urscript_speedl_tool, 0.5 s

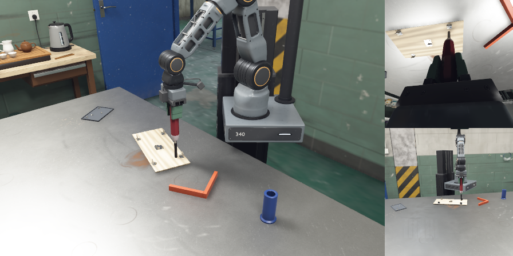R -72 519 1097, 0 100 0, 47 0 -88, 28. Base. Camera 1477, -1 47 88, 100 2 0

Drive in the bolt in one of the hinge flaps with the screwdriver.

speedl(in_tool([0.000, 0.000, -0.007, 0.00, 0.00, 0.00]), a=5)
rq_move(255)
set_base([0.000, 0.000, 0.000])
